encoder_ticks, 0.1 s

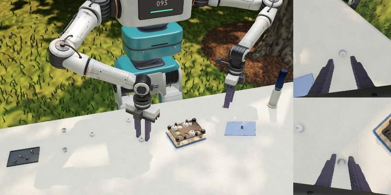R joints 75 42 -104 103 -107 70 -63, 416 -184 18, -1 0 -100, 78 63 0, 31. L joints 85 58 -116 117 -107 65 -78, 365 263 37, 0 0 -100, -63 78 0, 44. Torso joints 388. Base. Camera 1190 -456 831, -75 28 -60, 35 94 0
2900,2522,868,3224,827,2846,1332,31,3016,2710,728,3378,830,2785,1159,44,388,0,0,2048

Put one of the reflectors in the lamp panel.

2895,2520,867,3219,822,2841,1332,31,3016,2710,728,3378,830,2785,1159,44,388,0,0,2048
